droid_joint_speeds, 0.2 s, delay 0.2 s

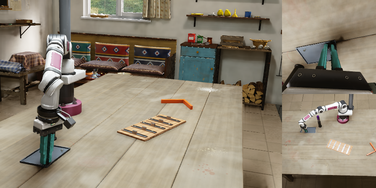R joints 64 74 41 -30 84 112, 216 -497 776, -12 4 -99, -32 -95 0, 10. Camera 752 -1339 1242, -26 93 -25, 96 28 4

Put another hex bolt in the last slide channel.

[0.00, 0.00, 0.00, 0.00, 0.00, 0.00, 1.00]
